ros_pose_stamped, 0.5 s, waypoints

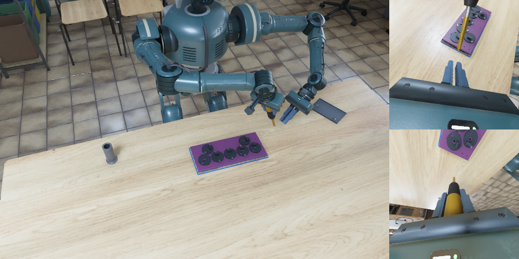R 434 166 233, -15 41 -90, -83 -55 -11, 30. L 400 281 98, 25 -71 -66, -95 -30 -4, 7. Base. Camera 1074 -352 1031, -61 20 -77, 31 95 1
right_pose: {position: {x: 0.4338, y: 0.1656, z: 0.2331}, orientation: {x: -0.865, y: 0.449, z: 0.166, w: 0.151}}
right_gripper: {position: 0.0296}
left_pose: {position: {x: 0.4000, y: 0.2811, z: 0.0977}, orientation: {x: 0.729, y: -0.547, z: 0.343, w: 0.227}}
left_gripper: {position: 0.0073}
base: {forward: 0.0000, left: 0.0000, turn_left: 0.000}

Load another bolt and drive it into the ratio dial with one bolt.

right_pose: {position: {x: 0.4211, y: 0.1029, z: 0.2305}, orientation: {x: -0.959, y: 0.278, z: 0.038, w: 0.047}}
right_gripper: {position: 0.0000}
left_pose: {position: {x: 0.3807, y: 0.3241, z: 0.0932}, orientation: {x: 0.514, y: -0.780, z: 0.339, w: 0.113}}
left_gripper: {position: 0.0085}
base: {forward: 0.0001, left: 0.0000, turn_left: 0.000}
